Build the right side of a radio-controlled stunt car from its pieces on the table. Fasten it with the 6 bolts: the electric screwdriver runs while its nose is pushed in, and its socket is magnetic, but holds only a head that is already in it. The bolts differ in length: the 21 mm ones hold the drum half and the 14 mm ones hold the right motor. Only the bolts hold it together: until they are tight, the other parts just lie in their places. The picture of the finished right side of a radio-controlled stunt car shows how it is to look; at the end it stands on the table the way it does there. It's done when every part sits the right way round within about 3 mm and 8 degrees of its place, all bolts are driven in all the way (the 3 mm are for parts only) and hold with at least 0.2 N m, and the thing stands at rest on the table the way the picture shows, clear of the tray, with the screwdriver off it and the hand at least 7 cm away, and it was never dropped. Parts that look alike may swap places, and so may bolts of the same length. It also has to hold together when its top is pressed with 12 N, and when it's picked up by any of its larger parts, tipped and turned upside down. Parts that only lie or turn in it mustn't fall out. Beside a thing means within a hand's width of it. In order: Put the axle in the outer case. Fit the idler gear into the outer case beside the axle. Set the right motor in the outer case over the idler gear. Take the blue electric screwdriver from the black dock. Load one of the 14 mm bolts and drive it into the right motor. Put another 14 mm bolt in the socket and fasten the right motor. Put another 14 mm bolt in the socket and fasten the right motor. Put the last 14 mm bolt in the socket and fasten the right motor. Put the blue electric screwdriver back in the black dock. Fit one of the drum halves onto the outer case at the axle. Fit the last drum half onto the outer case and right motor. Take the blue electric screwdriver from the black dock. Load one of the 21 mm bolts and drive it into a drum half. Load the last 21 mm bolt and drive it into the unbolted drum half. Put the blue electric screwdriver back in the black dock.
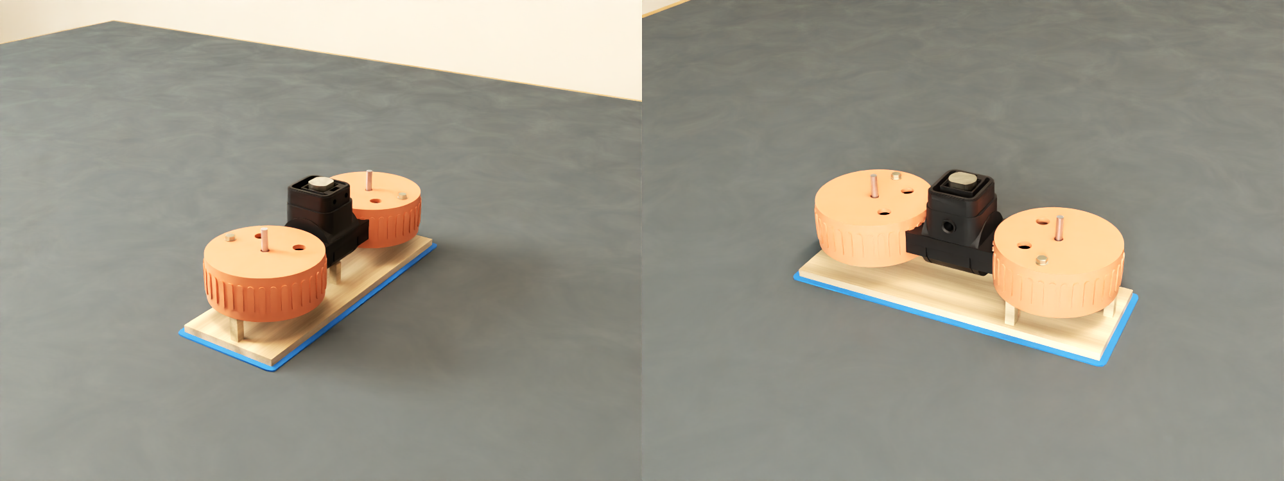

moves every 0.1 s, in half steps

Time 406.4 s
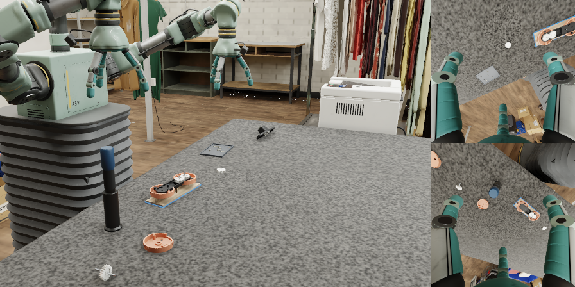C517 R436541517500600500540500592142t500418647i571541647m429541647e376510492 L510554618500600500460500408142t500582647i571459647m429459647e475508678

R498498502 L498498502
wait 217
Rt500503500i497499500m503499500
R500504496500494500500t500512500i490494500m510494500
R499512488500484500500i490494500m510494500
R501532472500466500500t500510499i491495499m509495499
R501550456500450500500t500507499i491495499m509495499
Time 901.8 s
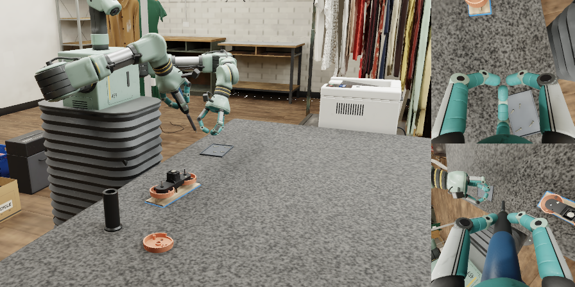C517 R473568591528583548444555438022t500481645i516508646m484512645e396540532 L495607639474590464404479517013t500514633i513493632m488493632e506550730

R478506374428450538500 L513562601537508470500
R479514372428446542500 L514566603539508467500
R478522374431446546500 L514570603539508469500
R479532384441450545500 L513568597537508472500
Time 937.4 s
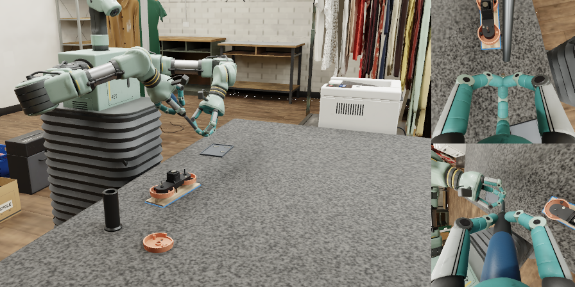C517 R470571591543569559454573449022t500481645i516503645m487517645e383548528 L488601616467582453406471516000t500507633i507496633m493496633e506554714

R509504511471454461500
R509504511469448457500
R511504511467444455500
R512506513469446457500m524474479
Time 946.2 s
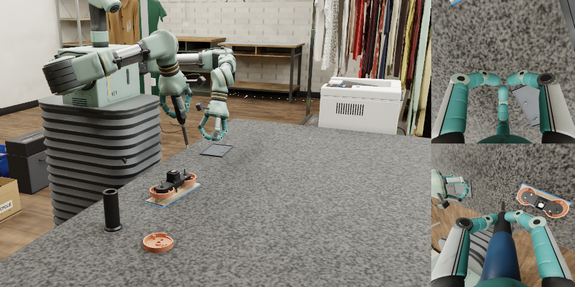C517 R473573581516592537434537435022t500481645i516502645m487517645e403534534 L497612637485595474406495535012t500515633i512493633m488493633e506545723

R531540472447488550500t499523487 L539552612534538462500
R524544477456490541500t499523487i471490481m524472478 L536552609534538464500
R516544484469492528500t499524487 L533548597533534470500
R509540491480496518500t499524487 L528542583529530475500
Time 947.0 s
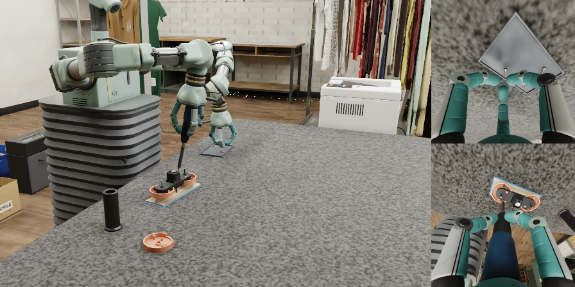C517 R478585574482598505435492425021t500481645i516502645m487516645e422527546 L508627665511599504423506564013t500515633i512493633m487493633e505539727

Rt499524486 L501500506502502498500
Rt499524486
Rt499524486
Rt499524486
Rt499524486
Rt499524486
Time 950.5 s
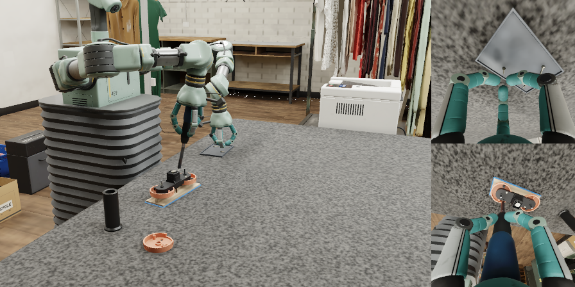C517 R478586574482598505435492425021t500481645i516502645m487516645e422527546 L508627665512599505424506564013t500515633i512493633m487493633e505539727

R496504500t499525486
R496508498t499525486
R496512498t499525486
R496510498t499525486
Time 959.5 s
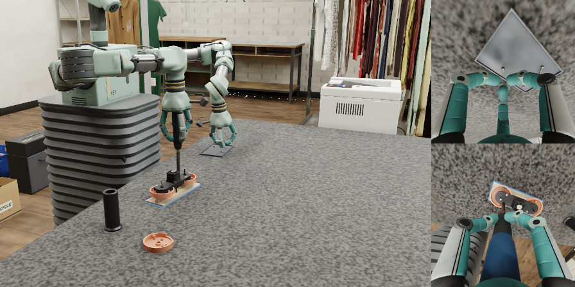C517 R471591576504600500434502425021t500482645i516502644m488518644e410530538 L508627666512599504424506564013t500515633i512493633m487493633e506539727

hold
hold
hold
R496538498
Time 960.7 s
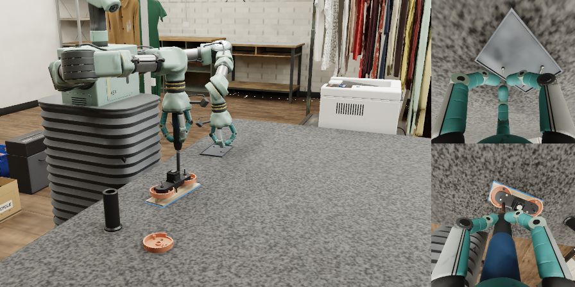C517 R471592576503600500434502425021t500482645i516502644m488518644e410530538 L508627666512599504424506564013t500515633i512493633m487493633e506539727

hold
hold
hold
R496538496
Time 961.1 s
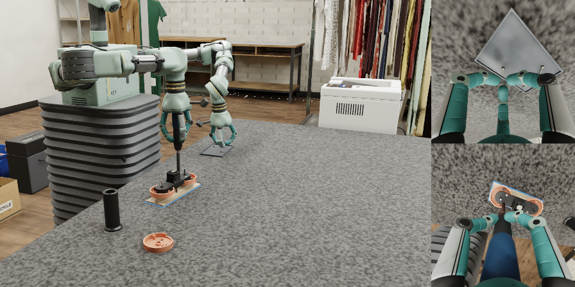C517 R471592576503600500434502425021t500482645i516502644m488518644e410531538 L508627666512599504424506564013t500515633i512493633m487493633e506539727

hold
hold
hold
hold
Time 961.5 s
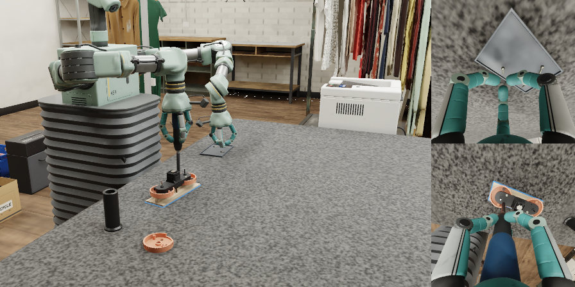C517 R471592576503600500434502425021t500482645i516502644m488518644e410531538 L508627666512599504424506564013t500515633i512493633m487493633e506539727

R496538498
hold
hold
hold
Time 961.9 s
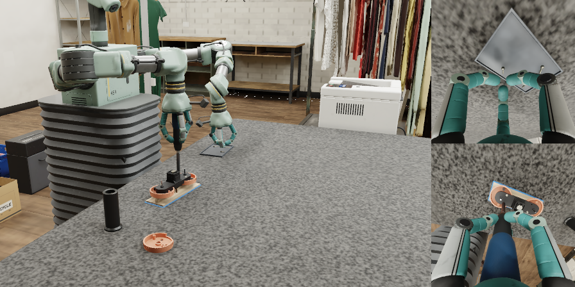C517 R471592576503600500434502425021t500482645i516501644m489518644e410531538 L508627666512599504424506564013t500515633i512493633m487493633e506539727

R496538496
Ri472495482
R496538496
hold
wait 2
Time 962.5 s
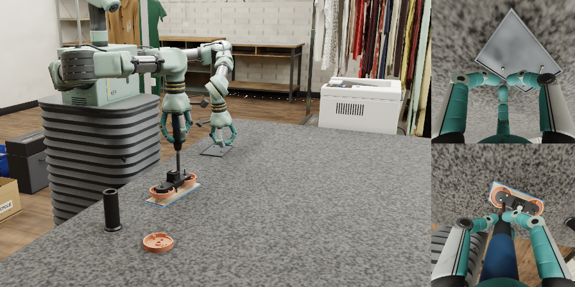C517 R471592576504600500434502425020t500482645i515498643m491520643e410531538 L508627666512599504424506564013t500515633i512493633m487493633e506539727

hold
hold
hold
hold
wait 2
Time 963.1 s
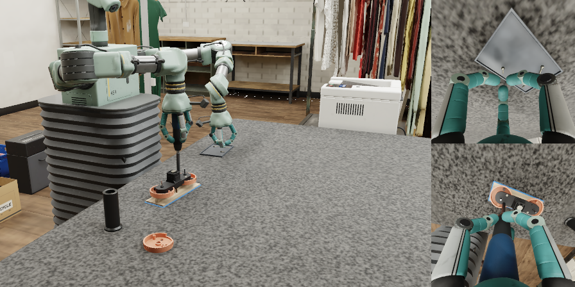C517 R471592576503600500434502425020t500482645i515498643m491520643e410531538 L508627666512599504424506564013t500515633i512493633m487493633e506539727

Re501536494
hold
hold
hold
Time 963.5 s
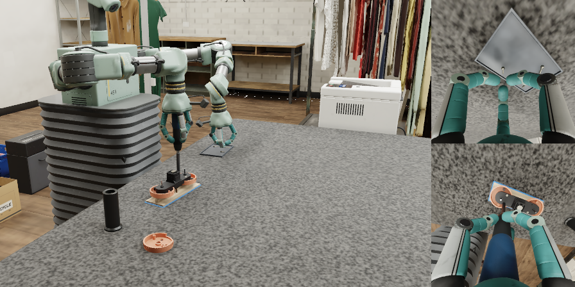C517 R471592576503600500434502425020t500482645i515498643m491520643e410533538 L508627666512599504424506564013t500515633i512493633m487493633e506539727

R496530496
R496520496
R496508496
R496500496
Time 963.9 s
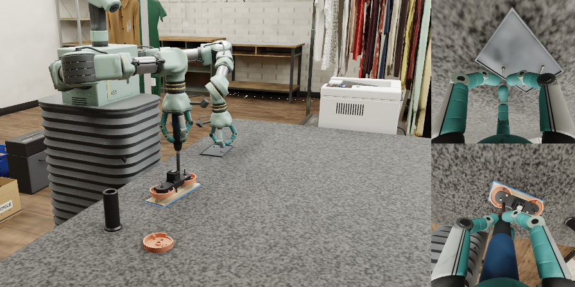C517 R471592576503600500434502425020t500482645i515498643m491520643e410533538 L508627666512599504424506564013t500515633i512493633m487493633e506539727

R494498497
R494496497502500498500
R491496489507500495500m521474482
R486498479515500492500
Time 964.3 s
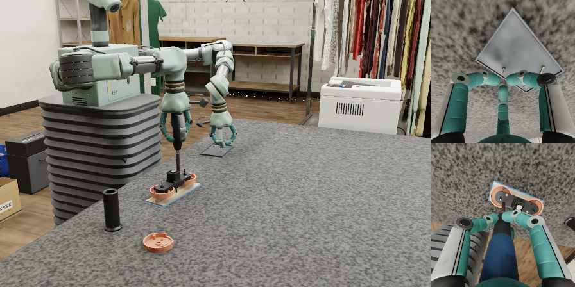C517 R471592575504600503434505425021t500482645i515498643m491520643e409532537 L508627666512599504424506564013t500515633i512493633m487493633e506539727

R482500470525500489500
R480502462531500486500
R479502458534500484500
R479502456534500484500
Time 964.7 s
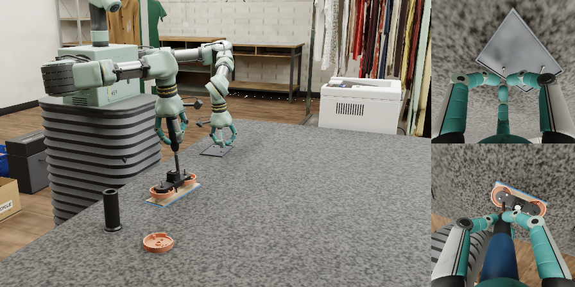C517 R468592570511598518436521427021t500482645i515498643m491520644e399537532 L508627665512599505424506564013t500515633i512493633m487493633e506539727

R482502464529500487500
hold
Rm521474481
hold
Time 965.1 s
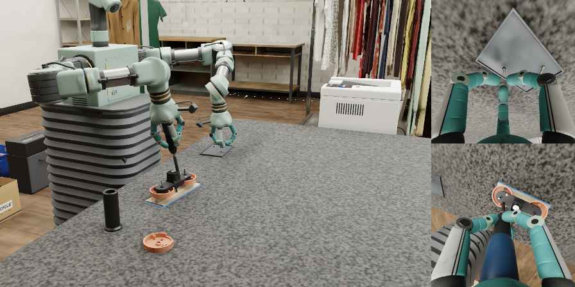C517 R467592566516595529437532429021t500482645i515498643m491520644e390542530 L508627665512599505424506564013t500515633i512493633m487493633e506539727

hold
hold
hold
hold
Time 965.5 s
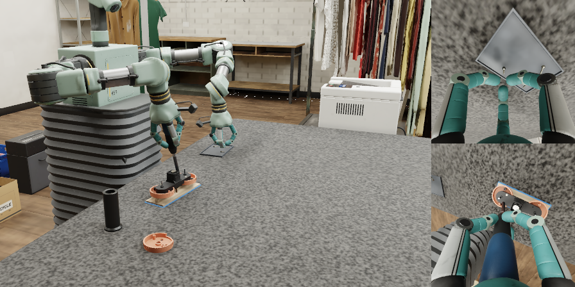C517 R467592566516595529437532429020t500482645i515498643m491520644e390542530 L508627665512599505424506564013t500515633i512493633m487493633e506539727

hold
hold
hold
hold
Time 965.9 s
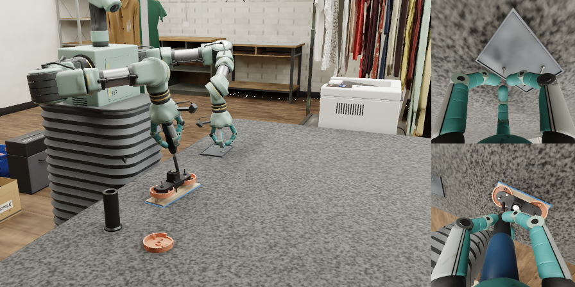C517 R467592566516594529437532429020t500482645i515498643m491520644e390542530 L508627665512599505424506564013t500515633i512493633m487493633e506539727

hold
hold
hold
hold
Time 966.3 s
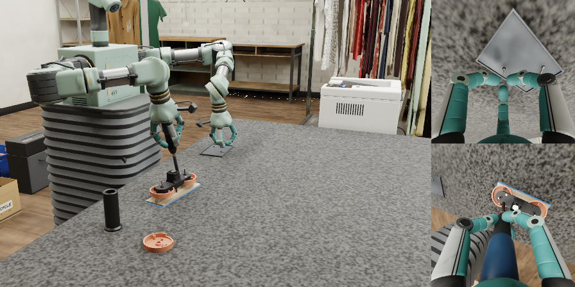C517 R467592566516595528437532429020t500482645i515498643m491520644e390542530 L508627665512599505424506564013t500515633i512493633m487493633e506539727

hold
hold
hold
hold
hold
hold
hold
Rm521473481
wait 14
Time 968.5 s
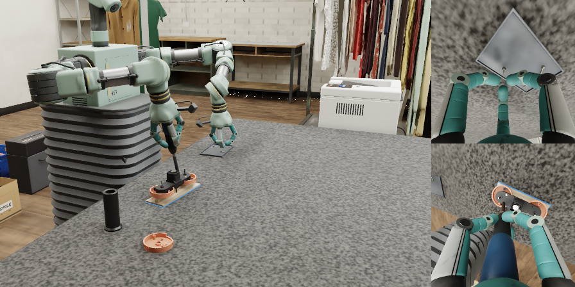C517 R467592566516595528437532429020t500482645i515498643m492520644e390542530 L508627665512599505424506564013t500515633i512493633m487493633e506539727

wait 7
L500500504
L501504506
L503508508
L505510507500502500500
Ri473494482 L505510506
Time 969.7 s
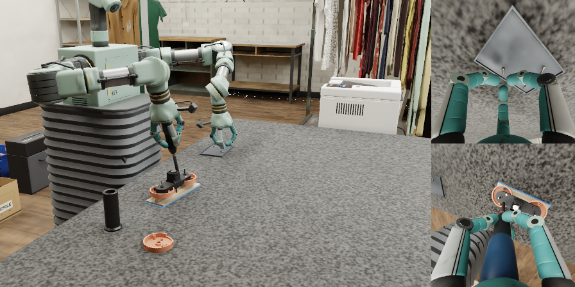C517 R467592566516595528437532429020t500482645i515498643m492520644e390542530 L509628666512599505424506564013t500515633i512493633m487493633e506540727

L502510504
L500510504
L500512502
L500512502
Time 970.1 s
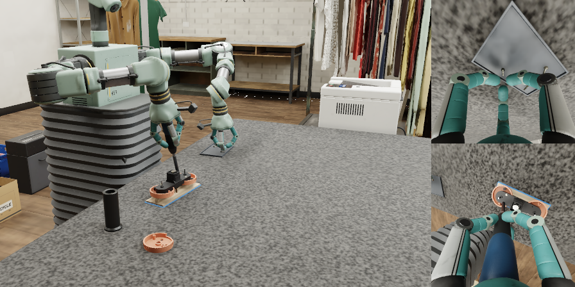C517 R467592566516595528437532429020t500482645i515498643m492520644e390542530 L509630666512599505424506565013t500515633i512493633m487493633e506541727

L500512502
L498510502
L498510502
L498508502
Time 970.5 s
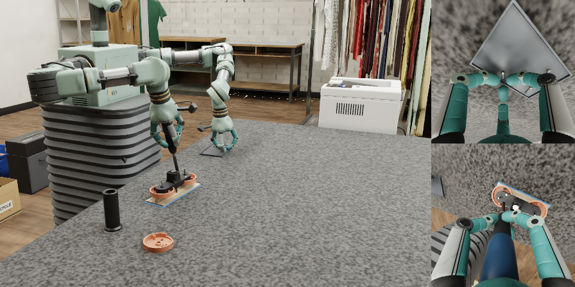C517 R467592566516595528437532429020t500482645i515498643m492520644e390542530 L509632666512599505424506565013t500515633i512493633m487493633e506542727

L498506502
L498504500
L498504500
Li501500500
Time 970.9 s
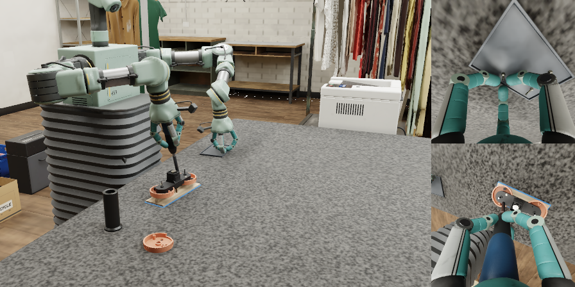C517 R467592566516595528437532429020t500482645i515498643m492520644e390542530 L509633666512599505424506565012t500515633i511493632m487493633e506543727

L498504502
L498498502
Li502499502
hold
Li503499502
hold
Li503499502
Lt500496500i499501502m503501500
Lt500495500i497502501m504502500
